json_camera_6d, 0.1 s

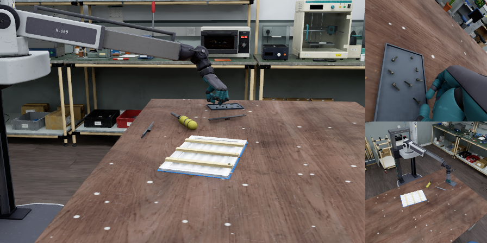R 145 -72 1754, -15 96 22, 88 23 -42, 0, tips 18 34 104, 18 61 105, 6 36 87, -9 31 78, -18 33 69. Base. Camera 1165, 0 -97 -26
{"arm": {"position": [0.145, -0.072, 1.754], "rotation": [0.456, -0.129, 0.881, 0.877, 0.233, -0.420], "gripper": 0.000, "thumb": [0.018, 0.034, 0.104], "index": [0.018, 0.061, 0.105], "middle": [0.006, 0.036, 0.087], "ring": [-0.009, 0.031, 0.078], "little": [-0.018, 0.033, 0.069]}, "base": [0.000, 0.000, 0.000]}

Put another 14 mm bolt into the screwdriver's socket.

{"arm": {"position": [0.149, -0.062, 1.762], "rotation": [0.448, -0.129, 0.884, 0.881, 0.231, -0.413], "gripper": 0.000, "thumb": [0.018, 0.034, 0.103], "index": [0.018, 0.061, 0.105], "middle": [0.006, 0.036, 0.086], "ring": [-0.009, 0.031, 0.077], "little": [-0.018, 0.032, 0.069]}, "base": [0.000, 0.000, 0.000]}
